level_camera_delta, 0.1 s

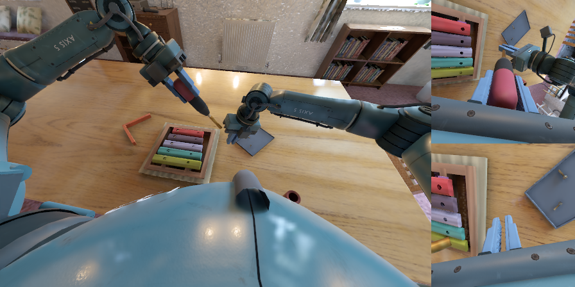R 59 432 341, -27 96 5, 95 26 16, 8. L -74 242 356, 57 81 -10, 80 -58 -14, 35. Base. Camera 495, 0 80 60, 100 0 0

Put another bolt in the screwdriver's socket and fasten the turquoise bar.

R533507503491531489501 L500500500501500500465
